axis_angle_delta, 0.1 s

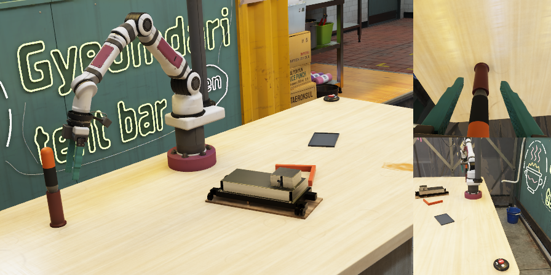R 75 -504 146, -7 -27 -96, 97 -26 0, 62. Camera 1545 -1274 748, -72 63 -31, 67 74 -7

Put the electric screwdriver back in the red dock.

position: 0.0 0.2 0.0; rotation: 1.00 -0.06 0.06 0.2
